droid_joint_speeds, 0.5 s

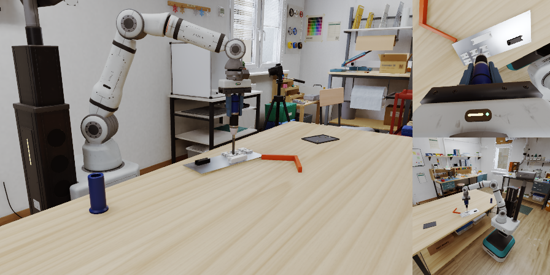R joints 57 17 92 0 71 62, 345 -431 939, 0 0 -100, -88 47 0, 33. Torso joints 306. Base. Camera -614 -1079 1147, 75 61 -25, 63 -78 0

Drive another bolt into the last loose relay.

[0.00, 0.00, 0.02, 0.00, -0.02, 0.00, 1.00, 0.000, 0.000, 0.000, 0.000]
